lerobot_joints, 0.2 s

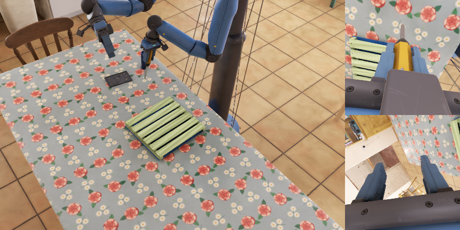R joints -24 53 62 54 -92 -141, 610 215 518, -14 83 -54, -9 -55 -83, 58. L joints -32 -2 123 0 -111 -40, 383 20 278, 14 -9 -99, -95 -31 -11, 29. Torso joints 826. Base. Camera 828 1393 1414, -27 -62 -74, -93 37 2
{"right_j1.pos": -24.4, "right_j2.pos": 52.9, "right_j3.pos": 61.6, "right_j4.pos": 54.5, "right_j5.pos": -91.9, "right_j6.pos": -141.3, "right_grip.pos": 62, "left_j1.pos": -31.6, "left_j2.pos": -1.6, "left_j3.pos": 122.6, "left_j4.pos": 0.4, "left_j5.pos": -111.1, "left_j6.pos": -40.5, "left_grip.pos": 30, "t1.pos": 825.9, "forward.pos": 0.0, "left.pos": 0.0, "turn_left.pos": 0.0}

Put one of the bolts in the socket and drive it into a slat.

{"right_j1.pos": -24.3, "right_j2.pos": 52.3, "right_j3.pos": 63.0, "right_j4.pos": 54.6, "right_j5.pos": -92.4, "right_j6.pos": -140.8, "right_grip.pos": 62, "left_j1.pos": -32.1, "left_j2.pos": -1.7, "left_j3.pos": 122.9, "left_j4.pos": 0.3, "left_j5.pos": -111.3, "left_j6.pos": -40.0, "left_grip.pos": 0, "t1.pos": 826.0, "forward.pos": 0.2, "left.pos": 24.5, "turn_left.pos": 5.7}
